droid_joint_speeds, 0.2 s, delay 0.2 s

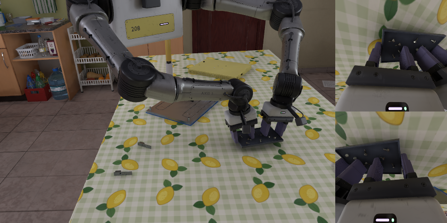R joints 62 0 -95 72 63 -68 -81, 485 124 40, 7 16 -99, -37 -91 -17, 47. L joints 79 38 -115 85 93 -53 24, 525 222 45, -6 -16 -99, -36 -92 17, 46. Torso joints 371. Base. Camera 1057 -476 571, -78 42 -47, 50 86 -6

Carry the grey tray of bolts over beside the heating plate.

[0.01, -0.01, 0.00, -0.01, -0.02, 0.00, 0.01, 0.55, 0.00, -0.01, 0.01, -0.02, 0.01, -0.01, -0.02, 0.56, 0.000, -0.001, 0.001, 0.48]
